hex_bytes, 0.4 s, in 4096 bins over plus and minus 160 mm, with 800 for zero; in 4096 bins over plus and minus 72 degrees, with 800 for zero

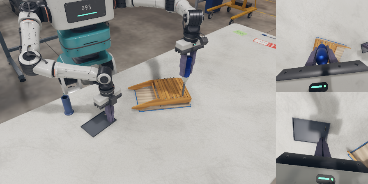R -137 794 763, 2 100 -2, 68 0 73, 2. L 224 593 874, 1 100 -1, -85 0 -53, 37. Base. Camera 809, 0 63 77, 100 0 0

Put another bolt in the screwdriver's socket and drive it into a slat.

800800800800800800FFF80E804845800800800C99800800800
